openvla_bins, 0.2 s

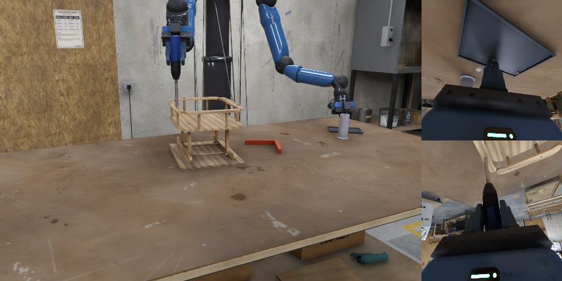R -115 -262 1172, 1 92 -40, 100 -1 2, 36. L 626 -57 1671, 6 98 -17, 99 -4 12, 2. Base. Camera 406, 0 -96 -26

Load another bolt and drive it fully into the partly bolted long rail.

128 128 128 128 128 128 1 128 128 128 128 128 128 0 128 128 128
